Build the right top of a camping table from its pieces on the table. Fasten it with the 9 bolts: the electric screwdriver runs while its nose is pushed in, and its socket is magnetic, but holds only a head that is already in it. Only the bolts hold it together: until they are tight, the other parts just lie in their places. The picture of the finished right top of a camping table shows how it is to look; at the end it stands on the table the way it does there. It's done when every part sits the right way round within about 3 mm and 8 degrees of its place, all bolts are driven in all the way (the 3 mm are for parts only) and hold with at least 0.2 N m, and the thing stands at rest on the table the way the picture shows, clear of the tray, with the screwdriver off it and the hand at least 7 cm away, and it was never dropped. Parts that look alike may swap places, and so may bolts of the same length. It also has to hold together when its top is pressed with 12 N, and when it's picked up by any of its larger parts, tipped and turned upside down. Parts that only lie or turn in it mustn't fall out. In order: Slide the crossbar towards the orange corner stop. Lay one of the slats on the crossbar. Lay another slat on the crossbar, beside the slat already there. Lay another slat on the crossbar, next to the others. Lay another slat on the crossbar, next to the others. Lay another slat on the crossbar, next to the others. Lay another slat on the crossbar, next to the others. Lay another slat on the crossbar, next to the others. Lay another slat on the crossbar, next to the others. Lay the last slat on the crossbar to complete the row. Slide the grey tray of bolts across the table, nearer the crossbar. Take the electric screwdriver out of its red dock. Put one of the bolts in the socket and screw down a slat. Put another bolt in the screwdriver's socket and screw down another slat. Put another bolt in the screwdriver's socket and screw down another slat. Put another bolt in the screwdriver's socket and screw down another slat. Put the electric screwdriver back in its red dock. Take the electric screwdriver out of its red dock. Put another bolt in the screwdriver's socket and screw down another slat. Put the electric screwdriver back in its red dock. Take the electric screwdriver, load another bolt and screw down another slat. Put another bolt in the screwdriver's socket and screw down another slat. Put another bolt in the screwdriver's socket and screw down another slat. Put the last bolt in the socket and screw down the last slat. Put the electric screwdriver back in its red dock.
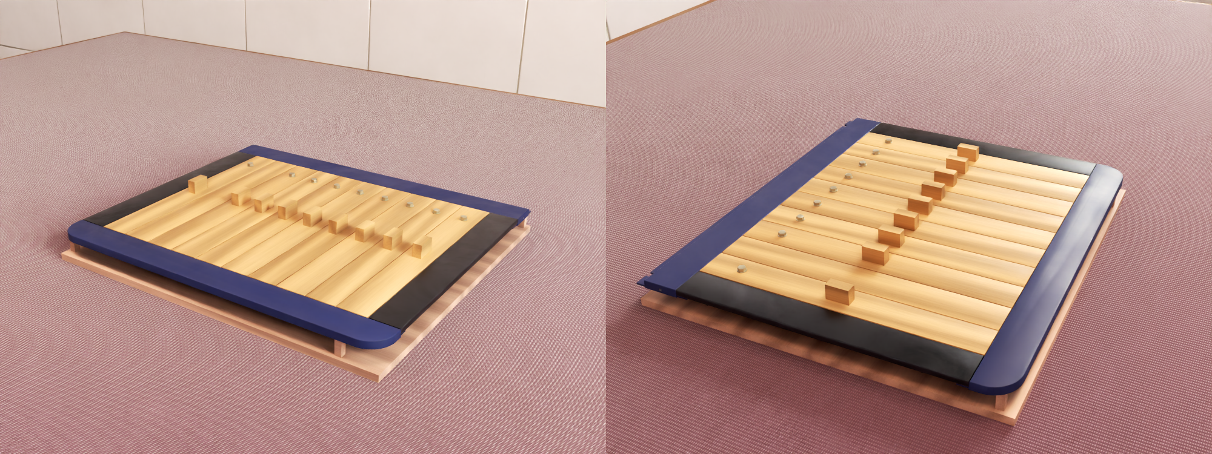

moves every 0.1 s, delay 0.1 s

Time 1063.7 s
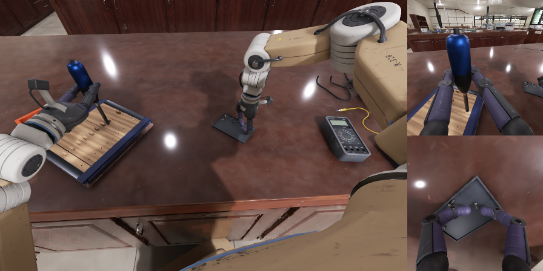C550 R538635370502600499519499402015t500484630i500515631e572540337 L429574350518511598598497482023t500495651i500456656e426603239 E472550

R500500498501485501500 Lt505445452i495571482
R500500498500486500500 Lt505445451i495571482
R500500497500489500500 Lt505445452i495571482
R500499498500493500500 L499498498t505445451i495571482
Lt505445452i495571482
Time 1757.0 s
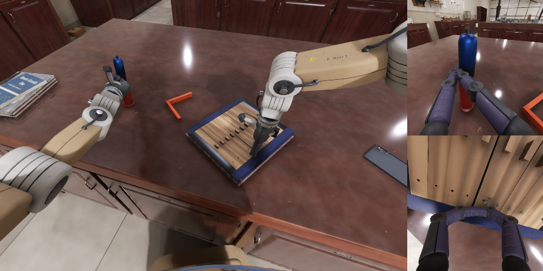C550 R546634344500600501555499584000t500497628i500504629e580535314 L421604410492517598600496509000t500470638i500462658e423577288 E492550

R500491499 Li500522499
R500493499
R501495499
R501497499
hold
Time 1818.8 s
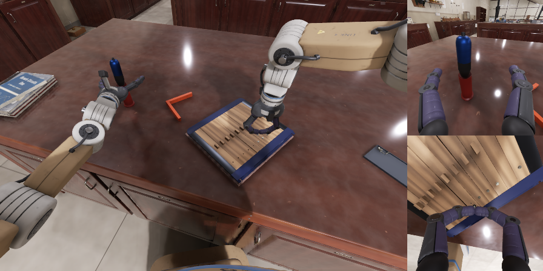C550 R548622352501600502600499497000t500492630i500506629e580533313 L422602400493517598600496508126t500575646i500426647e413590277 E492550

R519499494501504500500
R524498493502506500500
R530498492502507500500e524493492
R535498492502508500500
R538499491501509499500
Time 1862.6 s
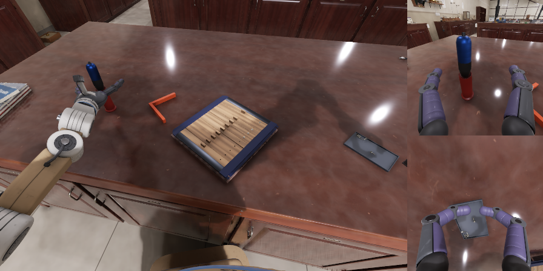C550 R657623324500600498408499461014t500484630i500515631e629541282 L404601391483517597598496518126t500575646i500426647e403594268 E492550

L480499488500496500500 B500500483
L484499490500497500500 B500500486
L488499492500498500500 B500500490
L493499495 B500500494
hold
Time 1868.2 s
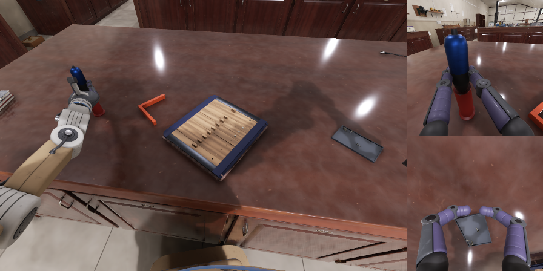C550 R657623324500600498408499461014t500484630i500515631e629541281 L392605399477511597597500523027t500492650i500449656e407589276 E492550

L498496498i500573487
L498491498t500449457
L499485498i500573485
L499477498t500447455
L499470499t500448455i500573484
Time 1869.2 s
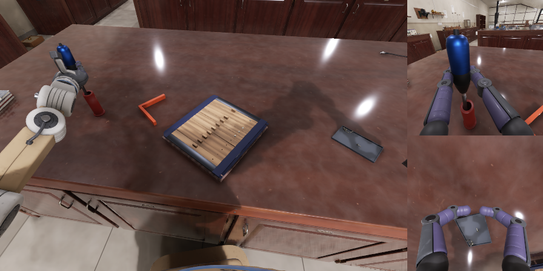C550 R657623324500600498408499461014t500484630i500515631e629541281 L392584398477511597597500523025t500494651i500452656e401586275 E492550

L499468499t500447452
L499476498t500446452e495491505
L499483498
L499491498
hold
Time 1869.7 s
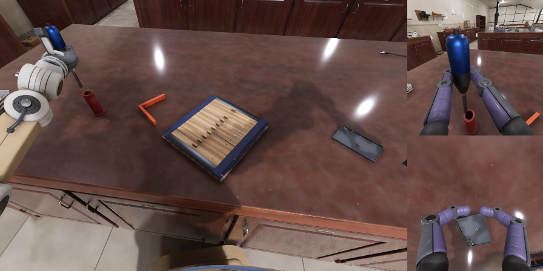C550 R657623324500600498408499461014t500484630i500515631e629541281 L392571398477511597597500523025t500494651i500452656e398581277 E492550

hold
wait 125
L501498498
L504498497500501500500
L508499495500503500500
L510499493500504500500
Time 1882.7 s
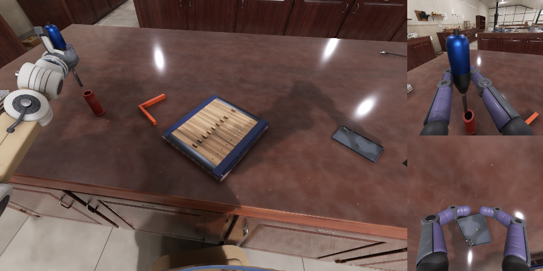C550 R657623324500600498408499461014t500484630i500515631e629541281 L394571398478511597598500522025t500494651i500452656e398582277 E492550

L515499491500505500500
L519499490500505500500
L524499489501506500500
L527499488501508500500
L532500486500509499500e499506493
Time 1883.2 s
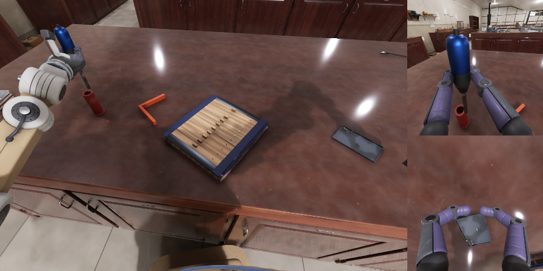C550 R657623324500600498408499461014t500484630i500515631e629541281 L402571394486511598599500514025t500494651i500452656e398585274 E492550

L534500484500510499500
L534500485501510500500
L533500486501510500500
L534499485501510500500
L534499484500510499500e501505496
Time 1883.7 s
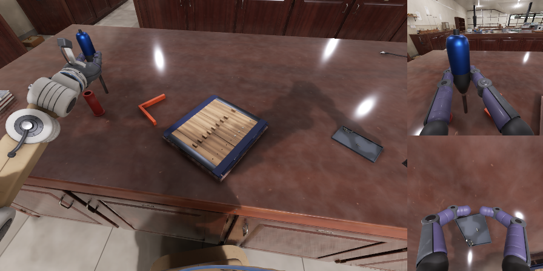C550 R657623324500600498408499461014t500484630i500515631e629541281 L422572387504510599600499496025t500494651i500452656e398591269 E492550

L535500484500510499500
L534500484500510499500
L534499485501510500500
L535500485501510500500e504503499
L535500485501510500500
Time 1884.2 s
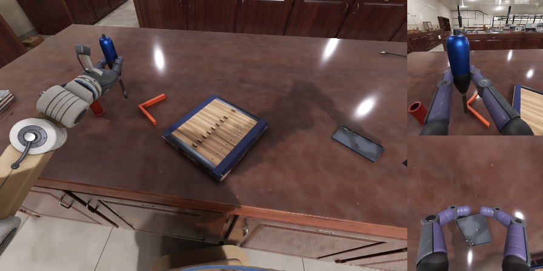C550 R657623324500600498408499461014t500484630i500515631e629541281 L440573379522509597598497478025t500494651i500452656e399593267 E492550

L533499485500510499500
L533499485500510499500
L534500485501510499500
L532500486501509500500
L529499487500508500500e505500503
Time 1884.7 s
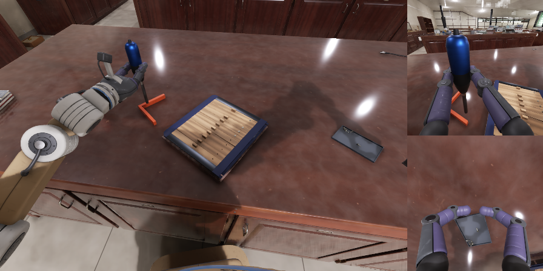C550 R657623324500600498408499461014t500484630i500515631e629541281 L459574372539508592592496462025t500494651i500453656e403596267 E492550

L526499489500508500500
L522500491501507500500
L517500492501505500500
L513499493500504499500
L509498495500503499500
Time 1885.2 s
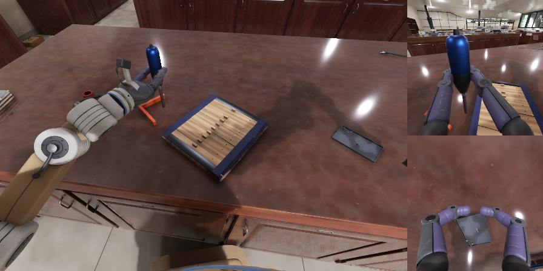C550 R657623324500600498408499461014t500484630i500515631e629541281 L470575368548508587588496452024t500494651i500453656e405596267 E492550

L505498497500502500500
hold
L500498498
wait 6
L499498499
hold
hold
hold
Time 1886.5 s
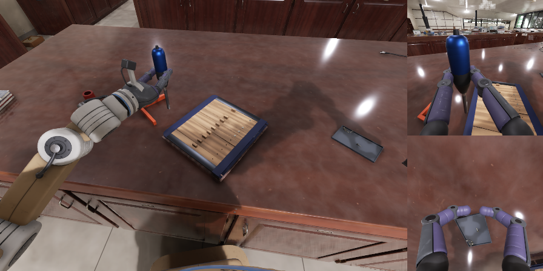C550 R657623324500600498408499461014t500484630i500515631e629541281 L473575366551508586586496449024t500494651i500453656e406596268 E492550

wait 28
R498498499500500499500
R497497502501500496500
R495496507503501492500
R492494514506501486500
R489492522509501480500
R486491531514501473500e501497497
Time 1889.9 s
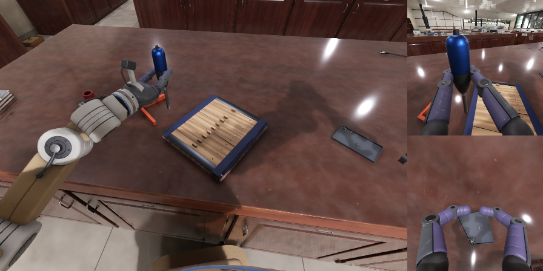C550 R655622329515599504409515462014t500484630i500515631e632541275 L473575366551508586586496449024t500493651i500453656e406596268 E492550

R486490537519501468500 Le500498501
R486489540524499466500 L499498499501500500500
R488491538526497468500
R491491534530498473500e489510517
R493492528533500478500
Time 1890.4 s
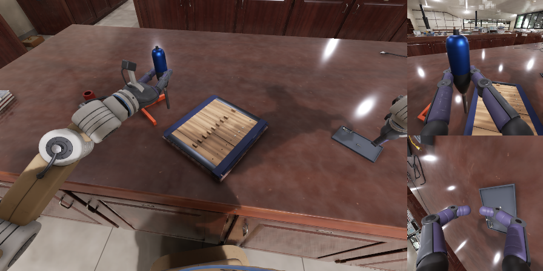C550 R650618349563569536434572479014t500485630i500515631e629544281 L473575367551507586586496449024t500493651i500453656e406596267 E492550

R495493516534504487500
R497495507533509495500
R497496499533515503500
R496496495532519509500
R495498493529520513500
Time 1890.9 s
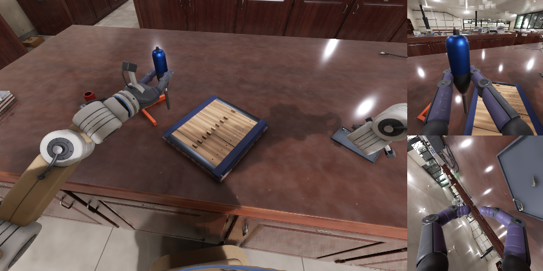C550 R649615356577534553446579529014t500485630i500515631e626552284 L474576367551507586586496449024t500493651i500453656e406596267 E492550

R495498492526520514500e490540498
R495498493524521514500
R494499493524523516500
R494500492524525518500
R494501491526527520500 L499498498
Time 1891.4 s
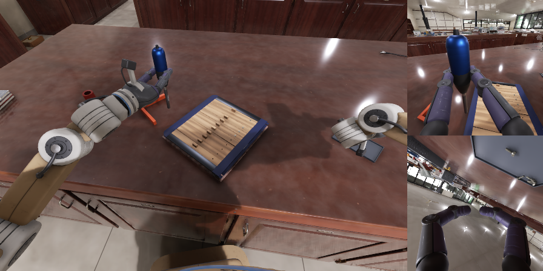C550 R647615353587535535454534582014t500485630i500515631e620575281 L474574366551507586586496449024t500493651i500453656e406596268 E492550

R494501492527529522500
R494502493527531526500
R494504494525531529500
R495506497521529531500
R496507499517527532500
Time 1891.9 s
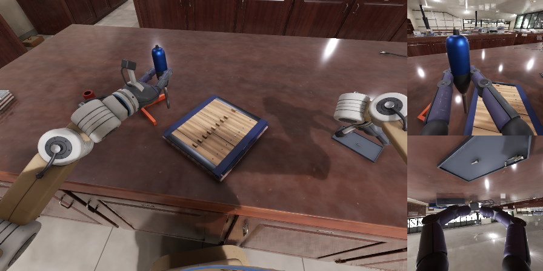C550 R644617349579560512497484599014t500485630i500515631e611586281 L474575366551507586586496449024t500493651i500453656e406596268 E492550

R498508500513526536500
R499511500510524538500
R500513501506520536500
R500514502503515531500
R499516503502511526500
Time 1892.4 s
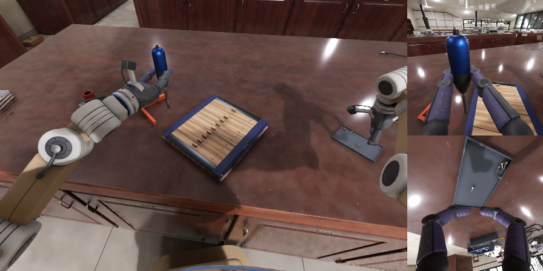C550 R643625350531595501554482582014t500485630i500515631e603584290 L474574366551507586586496449024t500493651i500453656e406596268 E492550

R499517502501508520500
R500515500501504511500
R500511498501502505500
R499507497
R499503497
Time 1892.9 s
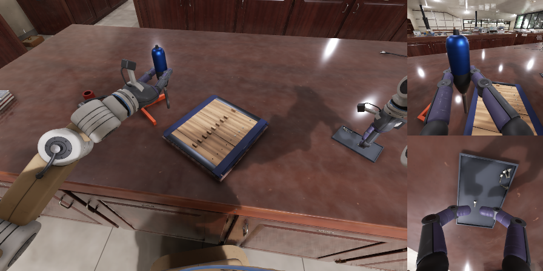C550 R643634351500600501567500574014t500485630i500515631e608573294 L473574366551507586586496449024t500493651i500453656e406596268 E492550

R499501498
hold
hold
R498497498500500500500
hold
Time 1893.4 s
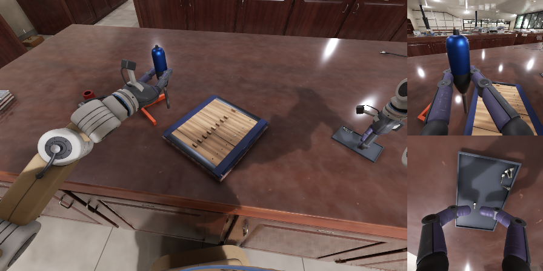C550 R643635351500600501567500574014t500485630i500515631e608573294 L473575366551507586586496449024t500493651i500453656e406596268 E492550

hold
R499498497
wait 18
R498498498500502500500
R498499498500504500500
R498500498501504500500
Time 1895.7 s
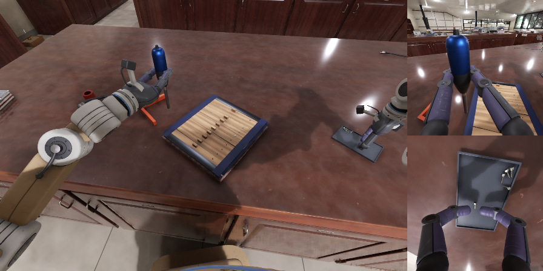C550 R643636351499600501569500572014t500485630i500515631e608573294 L473574366551507586586496449024t500493651i500453656e406596268 E492550

R498501497501503500500
R498502497
R498502498
R498501498
R499500498
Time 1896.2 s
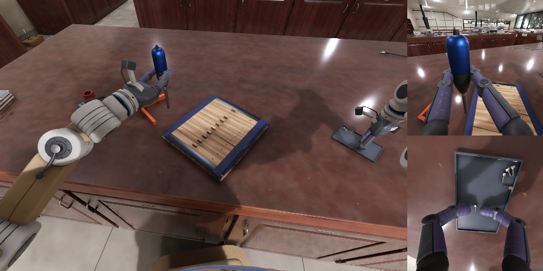C550 R643638351499600501571499571014t500485630i500515631e608574294 L473574366551507586586496449024t500493651i500453656e406596268 E492550

R499500498
hold
R498499498
R498499498
R498500498
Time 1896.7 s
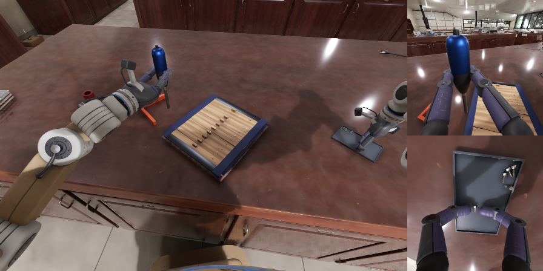C550 R643638351499600502571499571014t500485630i500515631e608573294 L473574366551507586586496449024t500493651i500453656e406596268 E492550

hold
R498499498
R498500498
R499498498
hold
hold
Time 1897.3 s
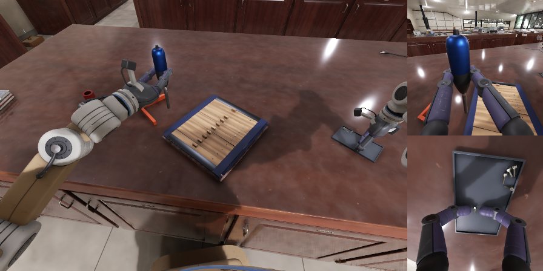C550 R643639351499600502571499571014t500485630i500515630e608573294 L474575366551507586586496449024t500493651i500453656e406596268 E492550

hold
R498498497
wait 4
Rt500499501i500500501
hold
R498501498
R498503498t500501500i500499500
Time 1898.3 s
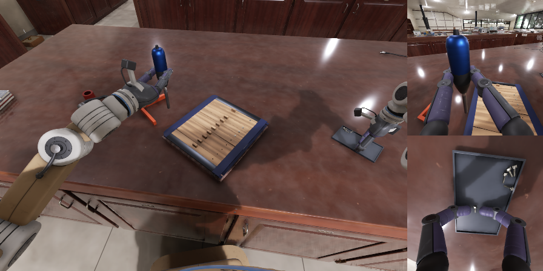C550 R643639351499600502571499571014t500485630i500515631e608573294 L474574366551507586586496449024t500493651i500453656e406596268 E492550

R498505498t500505498i500493497
Rt500508496i500488494
Rt500509496i500487493
R499504499t500509497i500489495
R500505498i500493498
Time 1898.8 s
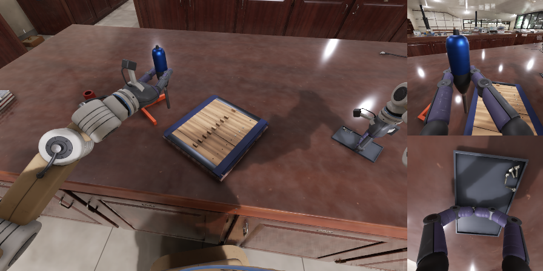C550 R643639351499600501571500571000t500490626i500505625e609572295 L474575367551507586586496449024t500493651i500453656e406596268 E492550

Rt500503501i500499502
R498505497t500502501i500500503
Rt500503500i500498501
R498506497t500506499i500493499
Rt500506498i500493498
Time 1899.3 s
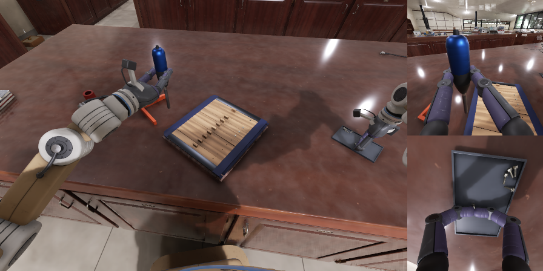C550 R643640352499600502571499571000t500492627i500505625e609572295 L474575367551507586586496449024t500493651i500453656e407596268 E492550

Rt500507498i500492498
hold
hold
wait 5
Re494506501
Rt500511495i500486493
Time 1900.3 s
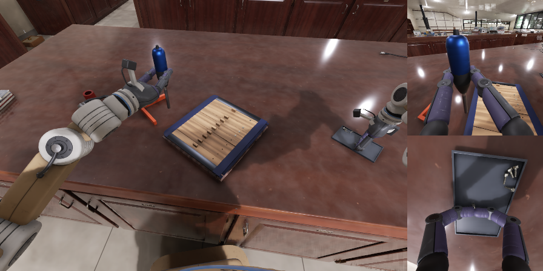C550 R643640352499600502571499571000t500492627i500505625e608573295 L474575367551507586586496449024t500493651i500453656e407596268 E492550

R499505497t500509496i500488495
R499504497t500507498i500491498
R499503497t500504499i500494500
R498502497t500502501i500498502
R498501497t500501501i500501503
